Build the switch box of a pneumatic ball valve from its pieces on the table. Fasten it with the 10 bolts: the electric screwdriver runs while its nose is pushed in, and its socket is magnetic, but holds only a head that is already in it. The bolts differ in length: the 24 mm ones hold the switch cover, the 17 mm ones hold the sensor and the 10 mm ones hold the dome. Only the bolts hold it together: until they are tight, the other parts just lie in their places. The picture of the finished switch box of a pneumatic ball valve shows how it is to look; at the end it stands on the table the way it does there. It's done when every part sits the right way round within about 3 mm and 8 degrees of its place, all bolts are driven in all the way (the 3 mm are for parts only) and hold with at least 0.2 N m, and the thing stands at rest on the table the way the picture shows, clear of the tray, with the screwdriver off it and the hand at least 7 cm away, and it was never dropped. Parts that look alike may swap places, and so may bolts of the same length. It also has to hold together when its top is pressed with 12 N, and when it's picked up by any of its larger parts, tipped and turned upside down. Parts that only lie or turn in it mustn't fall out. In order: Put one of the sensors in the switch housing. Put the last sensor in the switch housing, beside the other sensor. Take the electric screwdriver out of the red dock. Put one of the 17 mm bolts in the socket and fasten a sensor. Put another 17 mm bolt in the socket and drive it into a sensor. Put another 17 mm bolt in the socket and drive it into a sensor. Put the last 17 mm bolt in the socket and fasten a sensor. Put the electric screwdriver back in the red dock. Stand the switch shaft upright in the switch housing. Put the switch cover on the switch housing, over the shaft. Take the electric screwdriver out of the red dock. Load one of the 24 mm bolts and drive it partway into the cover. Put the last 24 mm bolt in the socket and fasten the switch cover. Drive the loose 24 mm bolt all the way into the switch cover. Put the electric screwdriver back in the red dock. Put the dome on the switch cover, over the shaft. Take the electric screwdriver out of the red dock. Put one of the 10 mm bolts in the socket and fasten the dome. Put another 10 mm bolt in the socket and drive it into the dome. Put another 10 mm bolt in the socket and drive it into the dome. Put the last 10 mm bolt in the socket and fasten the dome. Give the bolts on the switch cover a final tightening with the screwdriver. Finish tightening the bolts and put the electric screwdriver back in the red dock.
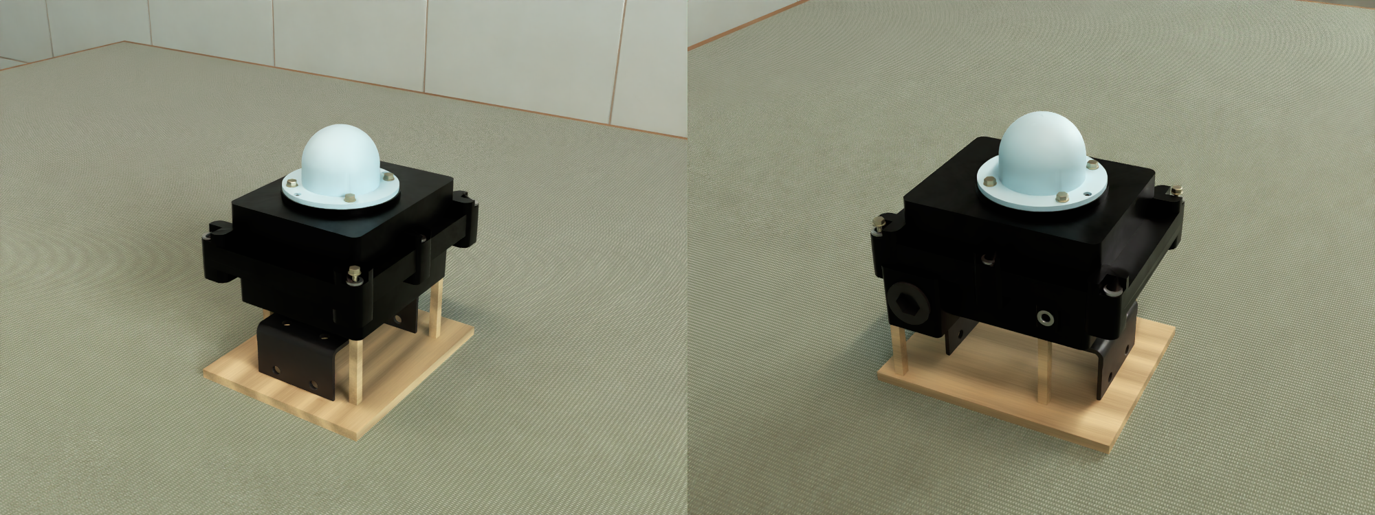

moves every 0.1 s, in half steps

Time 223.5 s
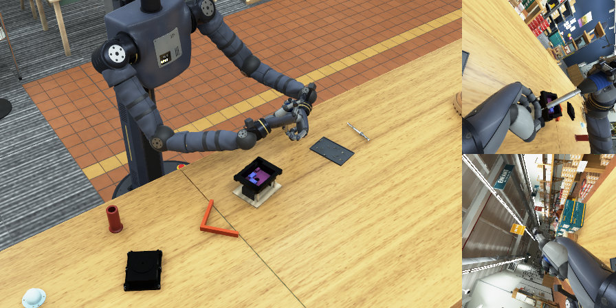C542 R548765624533449579593502463000t566594579i521539577m505532569r489532568l472543576e434808617 L545818633417506444446466577000t518458604i519447608m507455564r490458557l478458552e516811737

Lt500499500
hold
Rm500501494
Ri500500495
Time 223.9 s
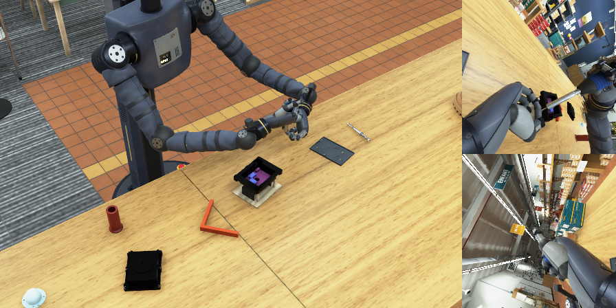C542 R548765624533449579593503463000t566594579i521539577m505532569r489531568l472543576e434808617 L545818633417506444446466577000t518458604i520448607m507455564r490458557l478458552e516811737

R498498501499500498500
hold
hold
R501498502
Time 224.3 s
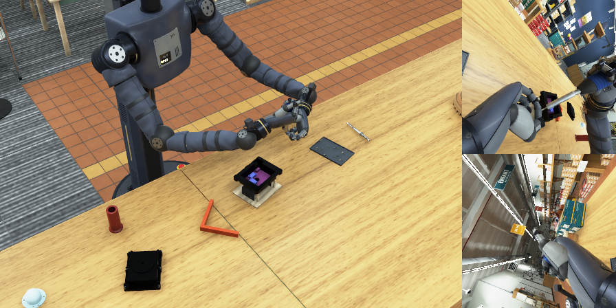C542 R548765624533448579593502463000t566594579i521539577m505532569r489531568l472543576e434808617 L545818633417506444446466577000t518458604i520448607m507455564r490458557l478458552e516811737

hold
hold
hold
R498498501
hold
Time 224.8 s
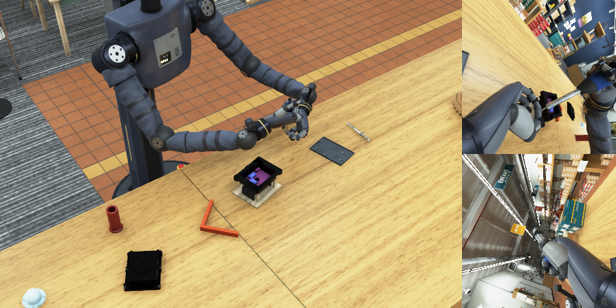C542 R548765624533448579593502463000t566594579i521539577m505532569r489531568l472543576e435808617 L545818633417506444446466577000t518458604i520448607m507455564r490458557l478458552e516811737

hold
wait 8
Li500502499
Lt500501501i499499500m500501503r500501502l501501502
Lt500506502i499495501m500500506r500501504l501501503
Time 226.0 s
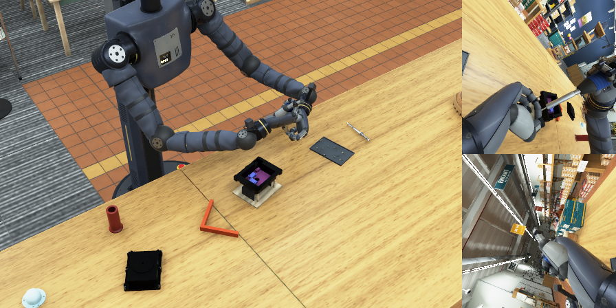C542 R548765624533448579593502463000t566594579i521539577m505532569r489531568l472543576e434808617 L545818633417506444446466577000t518458605i519447607m507456566r490458558l478459553e516811737

Lt500508502i499492501m500501509r500502508l500501504
Lt500508502r500501506l500501503
Lm500501504r500501505
Ll500500502
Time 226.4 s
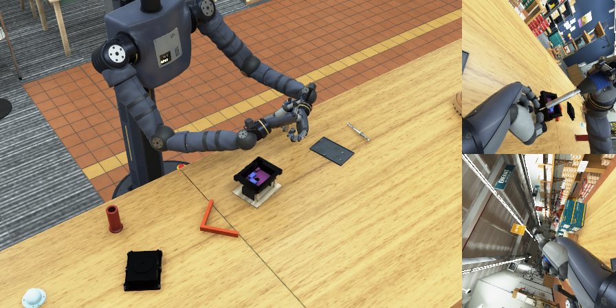C542 R548765624533448579593502463000t566594579i521538577m505532569r489531568l472543576e435808617 L545818633417506444446466577004t518467607i518439608m507457574r490460566l478460557e516811737

Ll500500502
L504500503
R498498501 L514502511l501501502
R496496500 L525504519
R491484495496502502500 L529510524504498498500
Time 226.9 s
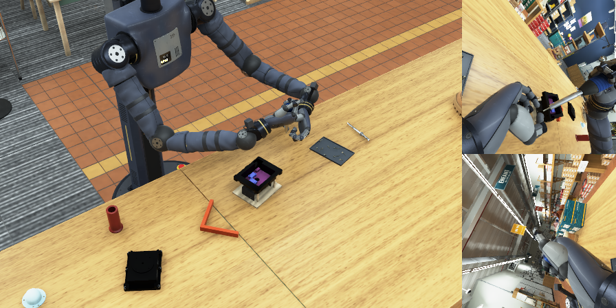C542 R547765624533448579593502463000t566594579i521538577m505532569r489531568l472543576e434808617 L548818635417506444446466577004t518467607i518439608m507457574r490460566l479461559e517810737

R483474488493504503500 L527514520507496497500
R463476473485508505500 L512520506514492491500
R445488459478512506500e436494435 L494524492520488486500
R436500453474516506500 L483524484525484484500
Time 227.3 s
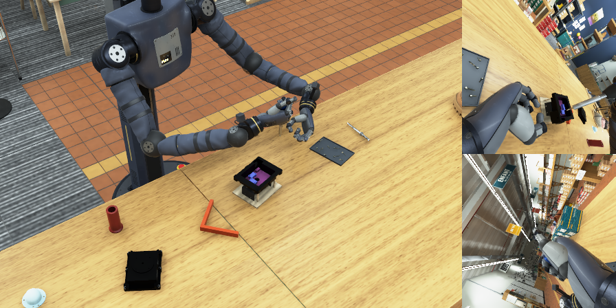C542 R541762619539458582590501457000t566594579i521538577m505532569r489531568l472543576e426808607 L551823636421516441439462570004t518467607i518439608m507457574r490460566l479461560e518809740

R434510454472516507500 L480520481525482484500
R438522458472516507500 L479518483525484484500
R444530462472516507500 L479516483525484484500
R448538465472516507500e428492470 L481516483525482484500
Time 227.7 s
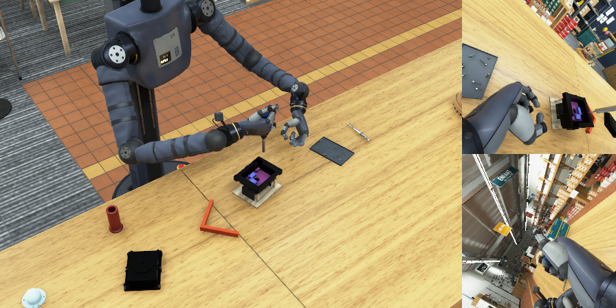C542 R528767609552477582584495446000t566594579i521538577m505532569r489531568l472543576e408806597 L547828632432538437427458553004t518467607i518439608m507457574r490460566l479461560e519808744

R454544469474512506500 L478516482525484484500
R470552479482508504500 L476518482525484484500
R485552492490504502500 L477518480525484484500e502500481
R496544500 L480518481524484484500
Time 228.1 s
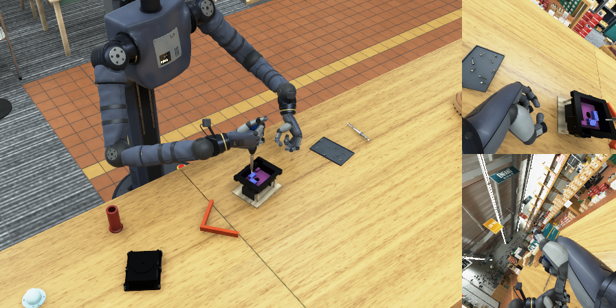C542 R521779604558490581580490441000t566594579i521538577m505532569r489531568l472543576e399808597 L543833628446557438416459536004t518467607i518439608m507457574r490460566l479461560e519808742

R499532503 L483516482520486486500
R499516503m500501494 L485514487515490491500
R498502501 L489510492512492492500
Ri500500495 L494504496
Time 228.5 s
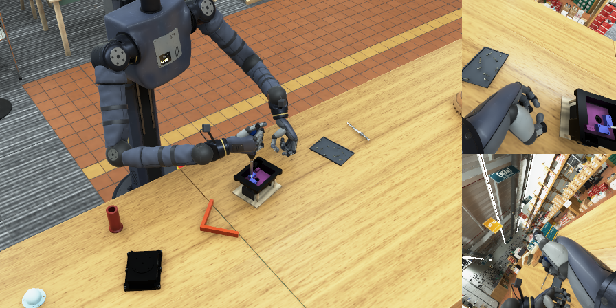C542 R521783604558490581580490441000t566594579i521538576m505532569r489531568l472543576e399811600 L540836625456569442410463523004t518467607i518439608m507457574r490460566l479461560e518809737

hold
hold
hold
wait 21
R500500500
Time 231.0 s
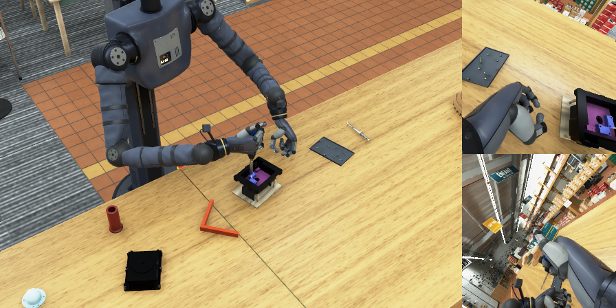C542 R521783604558490581580490441000t566594579i521538576m505532569r489531568l472543576e399811600 L540837625457569442410463523004t518467607i518439608m507457574r490460566l479461560e518810736

R503502501
R504502500
hold
hold
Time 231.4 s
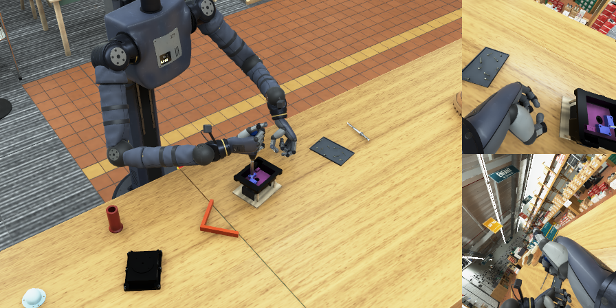C542 R521784604558490581580490441000t566594579i521538576m505532569r489531568l472543576e399811600 L540837625457569442410463523004t518467607i518439608m507457574r490460566l479461560e518810736

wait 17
R500500500
R500502500
R500504500
R498504501
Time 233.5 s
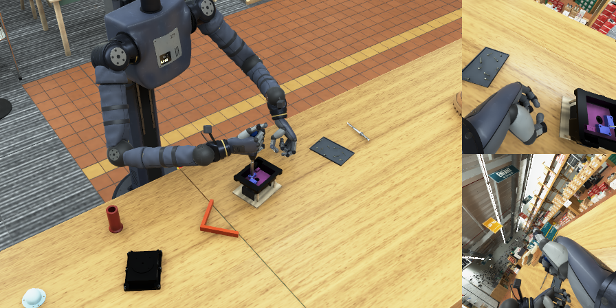C542 R521784604558490581580490441000t566594579i521538576m505532569r489531568l472543576e399811600 L540837625457569442410463523004t518467607i518439608m507457574r490460566l479461560e518810736

R498504501
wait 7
R500498500
hold
hold
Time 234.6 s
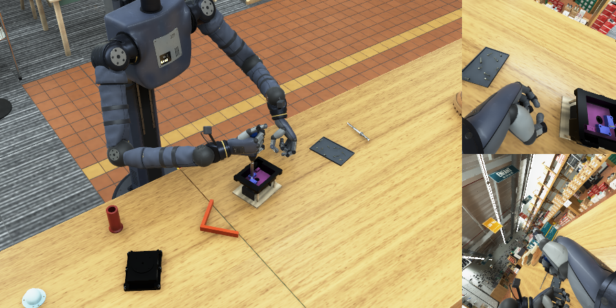C542 R521785604558490581580490441000t566594579i521538576m505532569r489531568l472543576e399811601 L540837625457569442410463523004t518467607i518439608m507457574r490460566l479461560e518810736

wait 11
R498500501
R498506501
R500510500
hold
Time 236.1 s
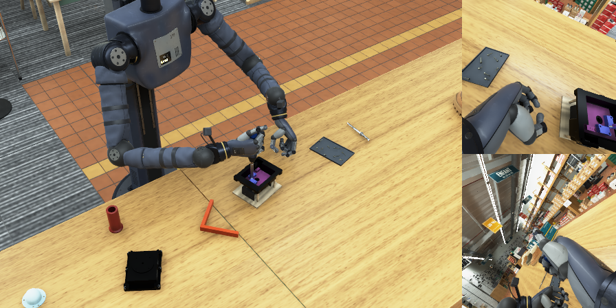C542 R521787604558490581580490441000t566594579i521538576m505532569r489531568l472543576e399812602 L540837625457569442410463523004t518467607i518439608m507457574r490460566l479461560e518810736

R500502500
R500502500
R500502500
hold
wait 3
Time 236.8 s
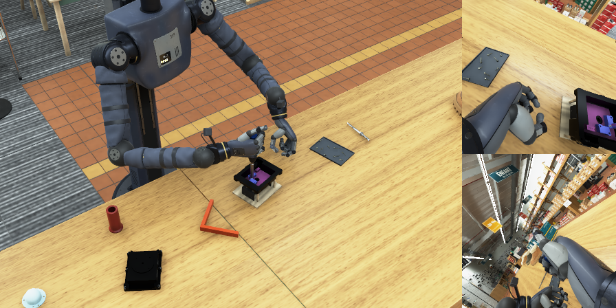C542 R521787604558491581580490441000t566594579i521538576m505532569r489531568l472543576e400812602 L540837625457569442410463523004t518467607i518439608m507457574r490460566l479461560e518810736

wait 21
R500498500
R500494500
hold
R499494503
